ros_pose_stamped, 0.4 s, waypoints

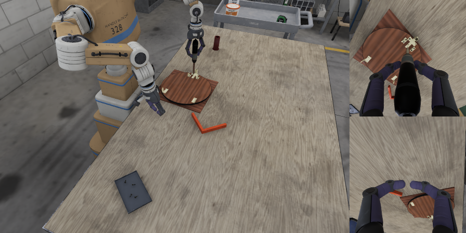R 428 -322 122, 14 14 -98, -87 48 -5, 8, tips 0 -13 130, 0 12 130. L 457 124 180, 4 -2 -100, 71 70 2, 24, tips 0 20 146, 0 -21 146. Base. Camera 756 -962 824, -25 65 -71, 93 36 1
right_pose: {position: {x: 0.4281, y: -0.3219, z: 0.1218}, orientation: {x: -0.509, y: 0.855, z: 0.025, w: 0.095}}
right_gripper: {position: 0.0084}
right_thumb: {thumb_x: 0.0000, thumb_y: -0.0130, thumb_z: 0.1302}
right_index: {index_x: 0.0000, index_y: 0.0120, index_z: 0.1305}
left_pose: {position: {x: 0.4571, y: 0.1242, z: 0.1801}, orientation: {x: 0.387, y: 0.922, z: 0.001, w: 0.023}}
left_gripper: {position: 0.0237}
left_thumb: {thumb_x: 0.0000, thumb_y: 0.0198, thumb_z: 0.1457}
left_index: {index_x: 0.0000, index_y: -0.0205, index_z: 0.1463}
base: {forward: 0.0000, left: 0.0000, turn_left: 0.000}

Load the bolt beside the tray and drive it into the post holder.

right_pose: {position: {x: 0.4292, y: -0.3297, z: 0.1220}, orientation: {x: -0.526, y: 0.846, z: 0.003, w: 0.091}}
right_gripper: {position: 0.0086}
right_thumb: {thumb_x: 0.0000, thumb_y: -0.0129, thumb_z: 0.1303}
right_index: {index_x: 0.0000, index_y: 0.0122, index_z: 0.1306}
left_pose: {position: {x: 0.4570, y: 0.1243, z: 0.1810}, orientation: {x: 0.388, y: 0.922, z: 0.001, w: 0.023}}
left_gripper: {position: 0.0089}
left_thumb: {thumb_x: 0.0000, thumb_y: -0.0043, thumb_z: 0.1346}
left_index: {index_x: 0.0000, index_y: 0.0152, index_z: 0.1275}
